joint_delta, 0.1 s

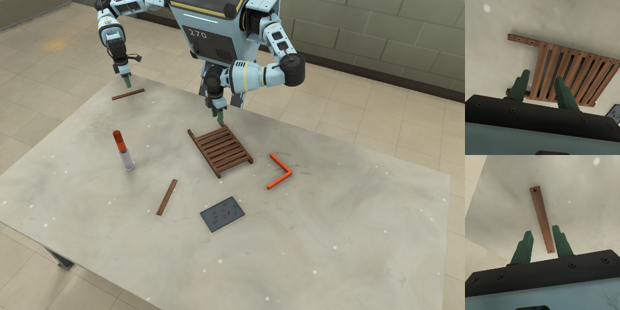R joints 59 74 -53 128 69 -85 90, 352 -346 72, 0 -1 -100, 63 78 0, 36. L joints 108 48 -99 122 -104 84 -139, 414 206 108, 4 6 -100, 57 82 7, 46. Torso joints 429. Base. Camera 1352 734 1118, -58 -28 -76, -44 90 0

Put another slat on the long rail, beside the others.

R501485465464476528481500 L496499498498498498499500 T502
